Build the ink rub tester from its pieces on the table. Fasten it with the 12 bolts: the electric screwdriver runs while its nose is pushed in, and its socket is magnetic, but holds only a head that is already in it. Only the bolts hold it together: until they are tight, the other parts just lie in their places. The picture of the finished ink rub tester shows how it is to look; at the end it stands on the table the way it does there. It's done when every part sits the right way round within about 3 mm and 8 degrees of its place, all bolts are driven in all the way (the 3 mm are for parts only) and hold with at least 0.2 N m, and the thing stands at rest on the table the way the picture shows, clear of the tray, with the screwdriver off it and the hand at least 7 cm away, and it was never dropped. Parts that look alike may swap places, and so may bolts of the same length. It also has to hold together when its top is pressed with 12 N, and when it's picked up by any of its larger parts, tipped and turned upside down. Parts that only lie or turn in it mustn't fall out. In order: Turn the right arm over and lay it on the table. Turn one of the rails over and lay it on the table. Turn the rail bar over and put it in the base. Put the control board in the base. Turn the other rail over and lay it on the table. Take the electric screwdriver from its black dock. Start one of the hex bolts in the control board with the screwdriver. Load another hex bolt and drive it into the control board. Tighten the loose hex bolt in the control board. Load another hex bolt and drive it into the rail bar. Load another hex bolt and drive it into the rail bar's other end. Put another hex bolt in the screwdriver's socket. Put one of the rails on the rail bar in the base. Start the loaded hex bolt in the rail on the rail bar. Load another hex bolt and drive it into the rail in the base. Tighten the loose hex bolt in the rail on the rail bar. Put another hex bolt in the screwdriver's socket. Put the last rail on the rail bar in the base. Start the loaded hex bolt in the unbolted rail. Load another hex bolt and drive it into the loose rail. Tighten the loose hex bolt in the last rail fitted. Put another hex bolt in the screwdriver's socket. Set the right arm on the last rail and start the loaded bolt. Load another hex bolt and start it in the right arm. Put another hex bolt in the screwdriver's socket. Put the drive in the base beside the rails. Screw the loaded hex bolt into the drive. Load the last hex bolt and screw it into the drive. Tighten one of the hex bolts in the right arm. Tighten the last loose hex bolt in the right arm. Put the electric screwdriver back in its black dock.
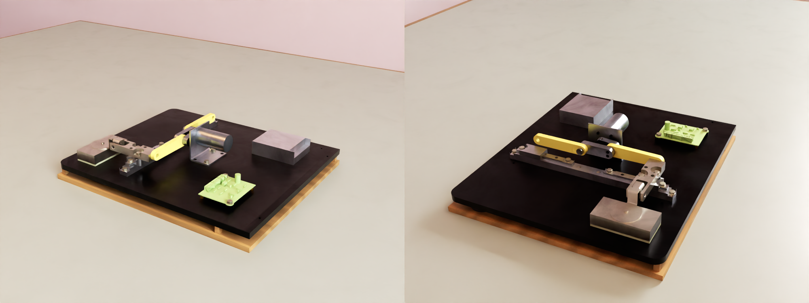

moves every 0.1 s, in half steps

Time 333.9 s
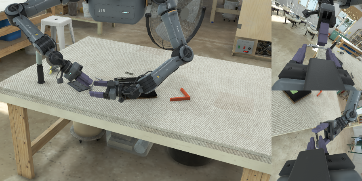C527 R455677607579561508559428464016e349602653 L455678607401504515513465593069e571641644

R512508501
R508506499
R506504499
R504502500
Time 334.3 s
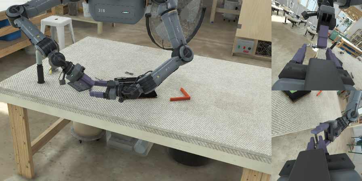C527 R457678607579561508559428464016e350604652 L454678607401504515513465593069e571641644

hold
hold
R500500500500500500484
hold
hold
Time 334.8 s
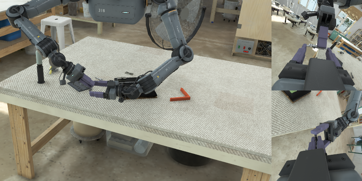C527 R458678607579561508559428464007e351604651 L455678607401504515513465593069e571641644

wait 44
L500500500500500500514
L500500500500500500509
hold
hold
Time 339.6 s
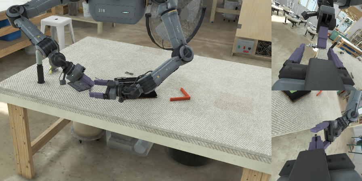C527 R458678607579561508559428464006e351604651 L455678607401504515513465593082e571641644

hold
hold
hold
L508500499
L522500500
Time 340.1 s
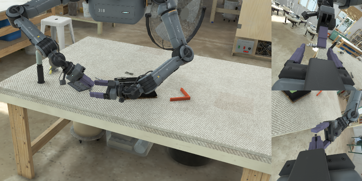C527 R458678607579561508559428464006e351604651 L456678607401504515513465593078e571641644

L540498496
L555496490
L567494487496500500500
L573492490492502501500e549470503
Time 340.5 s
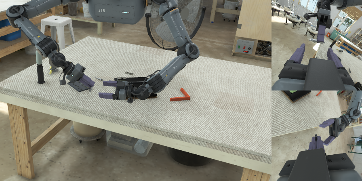C527 R458678607579561508559428464006e350604651 L469677605401504515513467593078e579638645

L582488495484502502500
L588480496476500503500
L594476498472500503500
L596476495470500505500
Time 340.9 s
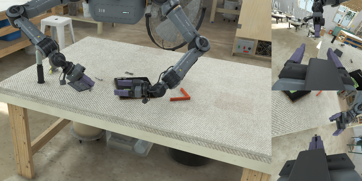C527 R458678607579561508559428464006e350604651 L489673604401505515514485598078e592629648

L596474491468500506500
L595474489470500503500
L595476487470500503500
L591476486470502503500
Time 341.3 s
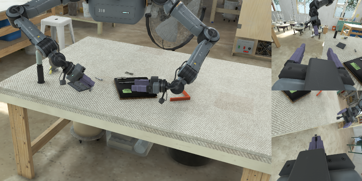C527 R458678607579561508559428464006e350604651 L510668602401506513514508599078e604618652

L583476491474502503500
R500500500 L576478496478500504500
L554486500484500504500
L532492498490500501500
